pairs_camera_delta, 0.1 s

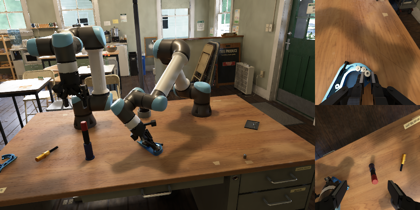R -359 0 941, 5 93 36, -96 -6 29, 85. L -24 209 1123, 61 74 29, -1 37 -93, 13. Camera 659, -4 -93 -37

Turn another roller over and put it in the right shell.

R: position x=+0 y=+0 z=+0 | L: position x=+0 y=+5 z=+2 rotation rx=-0.1 ry=+0.1 rz=+0.1 grip=-13
